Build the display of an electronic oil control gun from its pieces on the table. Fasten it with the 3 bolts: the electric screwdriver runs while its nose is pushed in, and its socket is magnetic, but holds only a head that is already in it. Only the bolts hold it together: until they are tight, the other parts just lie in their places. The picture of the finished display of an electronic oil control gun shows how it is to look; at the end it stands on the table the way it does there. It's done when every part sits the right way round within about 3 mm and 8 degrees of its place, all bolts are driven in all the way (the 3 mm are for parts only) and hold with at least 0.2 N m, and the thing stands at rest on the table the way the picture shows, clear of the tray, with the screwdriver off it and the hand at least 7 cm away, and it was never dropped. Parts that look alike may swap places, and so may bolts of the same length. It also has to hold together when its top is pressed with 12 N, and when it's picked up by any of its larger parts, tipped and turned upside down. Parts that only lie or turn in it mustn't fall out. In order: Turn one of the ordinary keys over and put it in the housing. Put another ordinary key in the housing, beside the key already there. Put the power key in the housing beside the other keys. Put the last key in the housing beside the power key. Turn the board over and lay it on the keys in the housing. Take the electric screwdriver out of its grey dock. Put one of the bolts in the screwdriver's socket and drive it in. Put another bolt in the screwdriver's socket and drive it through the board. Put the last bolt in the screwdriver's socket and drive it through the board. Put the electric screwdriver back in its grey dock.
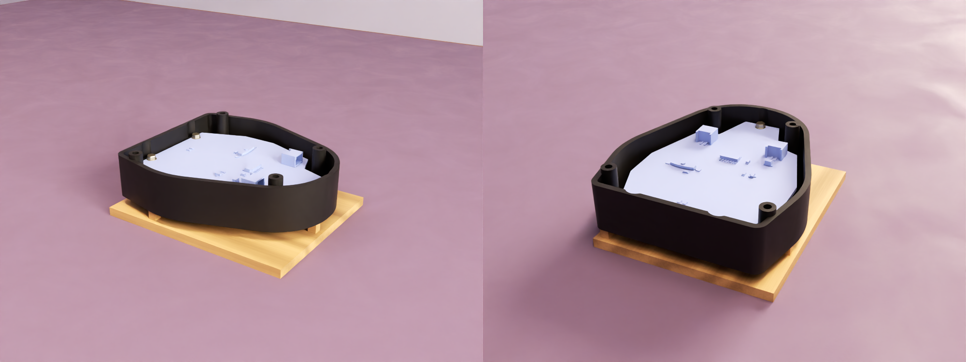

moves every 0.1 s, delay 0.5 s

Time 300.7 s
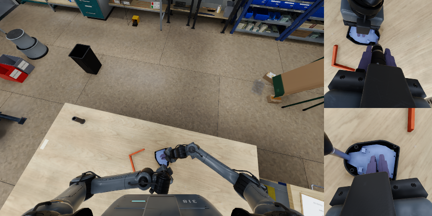C568 R500730240439578483445474580009e597642213 L508697225514598510555501416031e411645215 E500569

hold
L500503500
hold
L500503500
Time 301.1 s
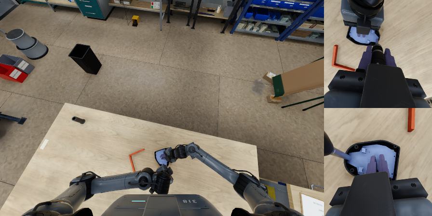C568 R500731240439578483445474579009e597642213 L508697224514599510555501416031e411645214 E500569

L501503503
hold
L500503502
hold
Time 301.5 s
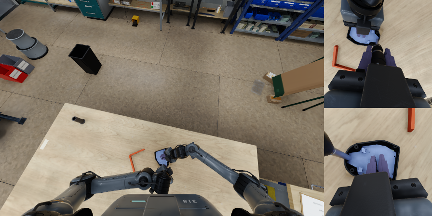C568 R500731240439577483445474579009e597642213 L508697225514599509555500416032e411645212 E500569

hold
hold
hold
hold
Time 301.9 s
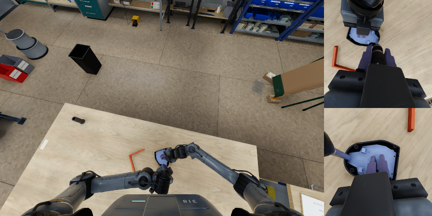C568 R500731240439578483445474579009e597642213 L508698224514598510555501416032e411645213 E500569

hold
hold
hold
hold
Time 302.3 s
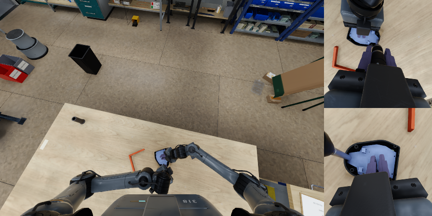C568 R500731240439578483445474579010e597642213 L508698225514599509555500416032e411645213 E500569

hold
hold
hold
hold
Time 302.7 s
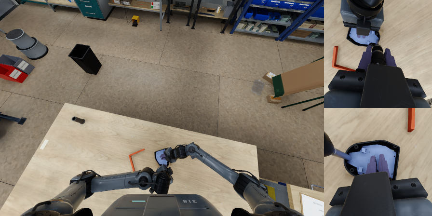C568 R500730240439578483445474579010e597642213 L508698225515599509555500416032e411645212 E500569

hold
hold
hold
hold
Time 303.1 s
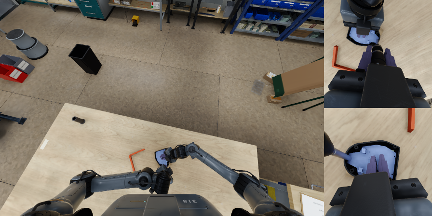C568 R500730240439577483445474579010e597642213 L508698225515598510555500416032e411645214 E500569

L501503503
L501502498
L502501502
hold
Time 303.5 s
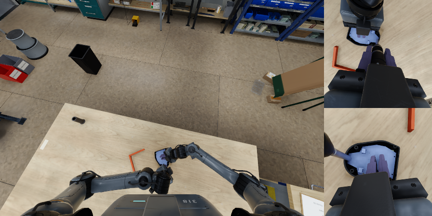C568 R500731240439577483445474579009e597642213 L508698225514599509555499416032e411645211 E500569

hold
hold
L501502501
hold
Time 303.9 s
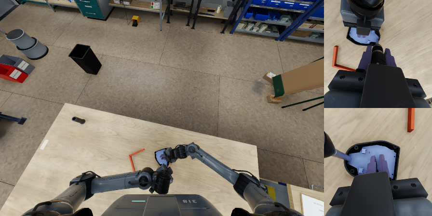C568 R500730240439577483445474579009e597642213 L508698225514599509555500416032e411645212 E500569

hold
hold
hold
hold
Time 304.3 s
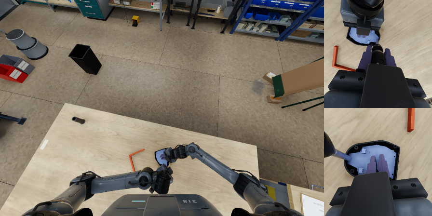C568 R500731240439578483445474580009e597642213 L508698225514599509555500417031e411645213 E500569

hold
L501502500
hold
hold
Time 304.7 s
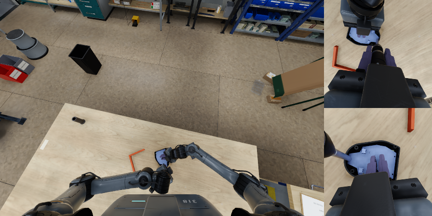C568 R500731240439578483445474580009e597642213 L508698224514599509556500417031e411645212 E500569

L501502500
L501501499
hold
hold
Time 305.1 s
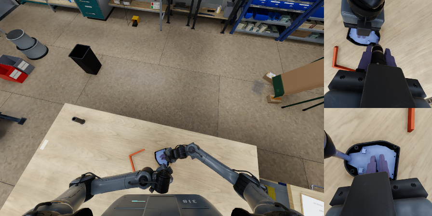C568 R500731240439577483445474579009e597642213 L508698224514599509556499417032e411645212 E500569

hold
hold
hold
hold
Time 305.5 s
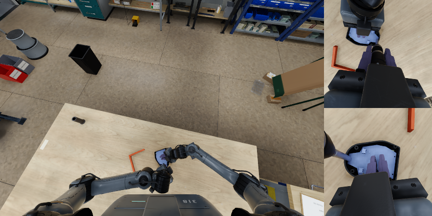C568 R500731240439577483445474580008e597642213 L508698224513599510556501417032e411645214 E500569

hold
L501503501
L501501500
L501503500
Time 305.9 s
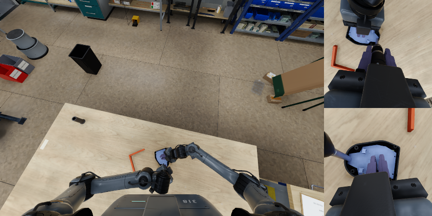C568 R500731240439578483445474580009e597642213 L508698224514599510556500417032e411645217 E500569

L501501500
hold
L502502501
hold
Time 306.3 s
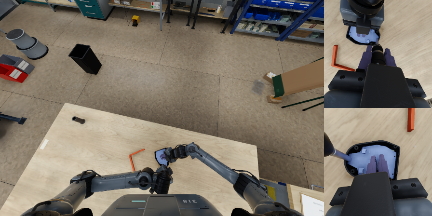C568 R500731240439578483445474580008e597642213 L508698224513599511556502417031e411645216 E500569

hold
hold
hold
hold
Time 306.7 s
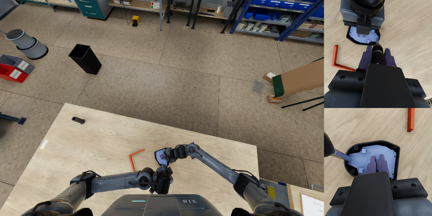C568 R500731240439578483445474580009e597642213 L508698225513599510555501416031e411645214 E500569

hold
hold
hold
hold
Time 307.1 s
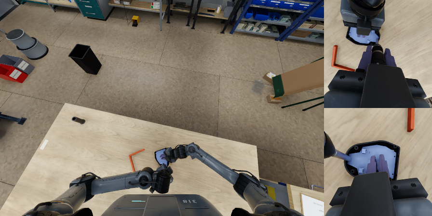C568 R500731240439578483445474580009e597642213 L508699225513599510557501418032e411645214 E500569

hold
hold
hold
hold
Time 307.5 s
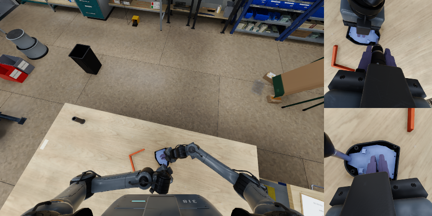C568 R500731240439578483445474580009e597642213 L508698225513599510555501417032e411645214 E500569

hold
hold
hold
hold
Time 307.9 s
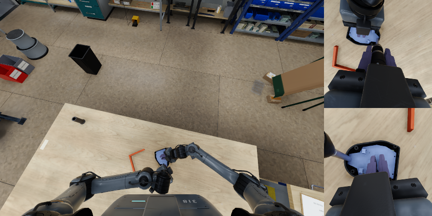C568 R500731240439578483445474579009e597642213 L508699225513599509556500417032e411645212 E500569

hold
L502503501
L502501499
L502501501
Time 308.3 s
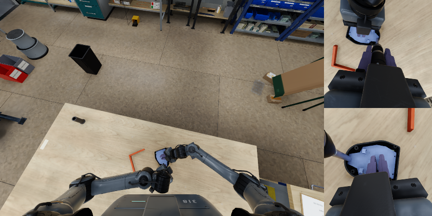C568 R500731240439578483445474580009e597642213 L507699224513599510556501417032e411645215 E500569

hold
hold
hold
hold
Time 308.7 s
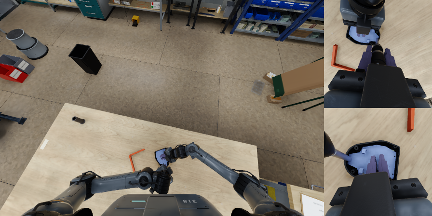C568 R500731240439578483445474580009e597642213 L507699224513599510556501417031e411645215 E500569

L502502502
hold
hold
hold
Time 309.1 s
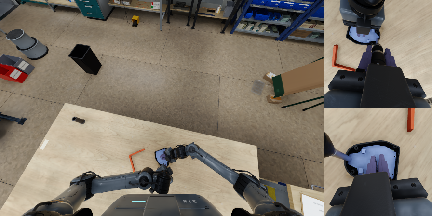C568 R500731240439578483445474580009e597642213 L507699224513599510556501417031e411645212 E500569

hold
hold
hold
hold
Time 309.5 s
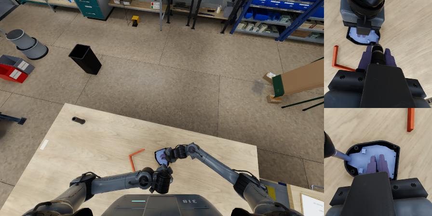C568 R500731240439578483445474579009e597642213 L508699225513599509556500417031e411645212 E500569

hold
hold
hold
hold
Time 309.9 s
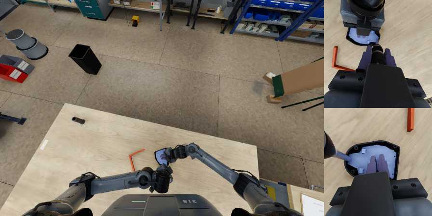C568 R500731240439578483445474579009e597642213 L508699225514599510555500417032e411645214 E500569

hold
hold
hold
hold
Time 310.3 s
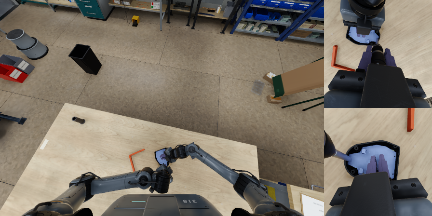C568 R500731240439578483445474580009e597642213 L507699224513599511556501417031e411645215 E500569

hold
hold
hold
hold
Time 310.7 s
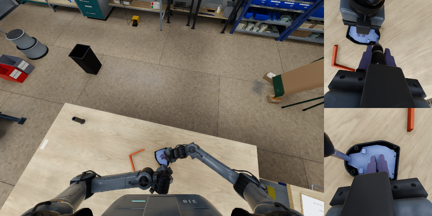C568 R500731241439578483445474580009e597642213 L508699224513599510555501417031e411645215 E500569

hold
hold
hold
hold
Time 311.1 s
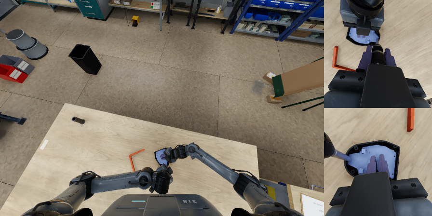C568 R500731240439578483445474579009e597642213 L508699225514599509555499417031e411645212 E500569

L500503499
L501501499
L500503500
L501501498
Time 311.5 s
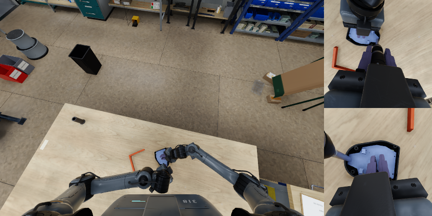C568 R500731240439578483445474579009e597642213 L508699225514599509556500417032e411645212 E500569

L500501499
hold
hold
hold
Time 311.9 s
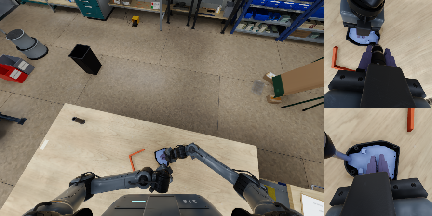C568 R500731240439578483445474580008e597642213 L508699225514598510556500417032e411645214 E500569

hold
L502502501499500498500
hold
hold
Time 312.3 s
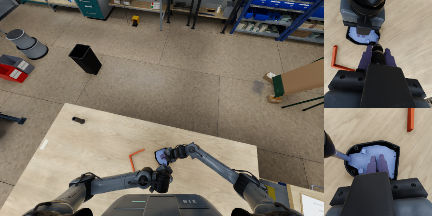C568 R500731240439578484445474580008e597642213 L507699224514598511556501417032e411645216 E500569

L501500500
hold
L501498501
L501497498
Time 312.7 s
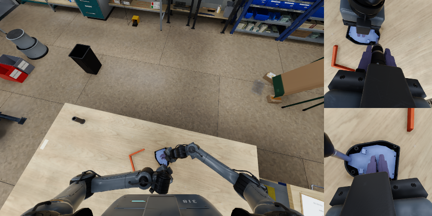C568 R500731241439578484445474580009e597642213 L508699224513598511555502416031e411645217 E500569

L501494501
L501492500
L501492500
L500494498
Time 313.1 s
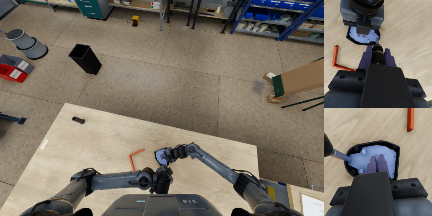C568 R500731241439578483445474580009e597642213 L508698225514598511554502416032e411645217 E500569

L500496498
L499497501
hold
hold
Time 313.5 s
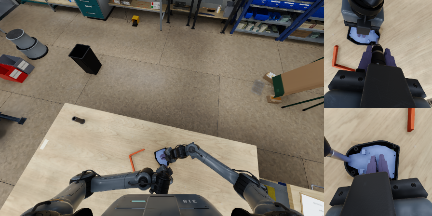C568 R500731240439578483445474580009e597642213 L508697225515598512555502417031e411645216 E500569

hold
hold
hold
hold
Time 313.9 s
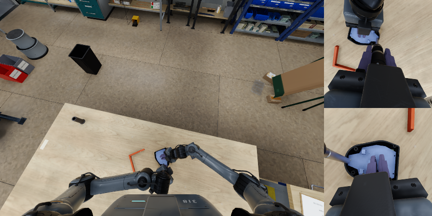C568 R500731240439578483445474580009e597642213 L508695225515598510555500417031e411645213 E500569

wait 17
R499500499 L500498500
R499496499 L500495500
R499489499 L500490499
R500481500 L500486499
R500476500 L500483500
R500476500 L500482501
R499481500 L500486500
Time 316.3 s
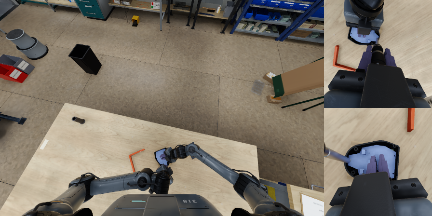C568 R500730240439578483445474580009e597642213 L508694225515598510555500417031e411645213 E500569

R500488500 L501491500
R500494501
L501498500
R499499500
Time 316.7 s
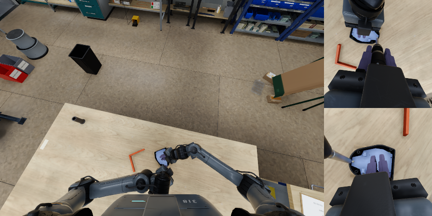C568 R500723240439578483445474580009e600641213 L508689224515598510555500417031e411645210 E500569

hold
hold
hold
hold
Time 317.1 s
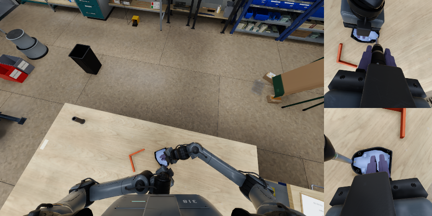C568 R500717240439578483445474580009e602640213 L508685225515598510555500417031e412645208 E500569

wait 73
R502500501500501500500
R506501501499503499500
R514501502498506498500
R524502504497510497500
R534503505495515496500 L500499500
R541504506494519495500
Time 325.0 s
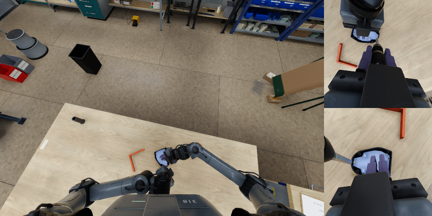C568 R499717240439578483445474580009e602640213 L508685225515598510555500417031e412645208 E500569

R543505507493522494500
R542504506492523495500
R539504506492523495500
R536504506492523496500
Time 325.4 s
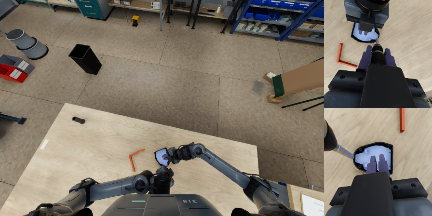C568 R505717241440579487452478585009e606637210 L508685225515598510555500417031e412645208 E500569

R533504506492524496500
R531504505492524496500
R529505505492523497500
R527505505492523497500
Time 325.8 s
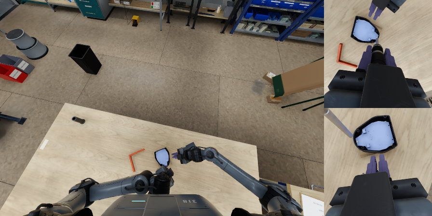C568 R524719244444583497481491598009e616630202 L508685225515598510555500417031e412645207 E500569

R524505504491524497500
R522505503491524497500
R521505504492523497500
R519504504492523497500
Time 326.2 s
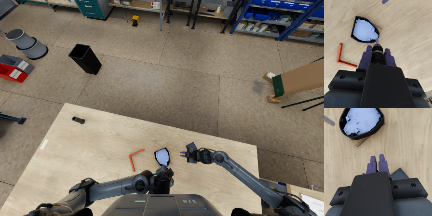C568 R539721246449586506517504598009e622624196 L508685225515598510555500417031e412645207 E500569

R517504503492523497500
R515505502492523497500e494503489
R513505502492524497500
R512505502492524497500
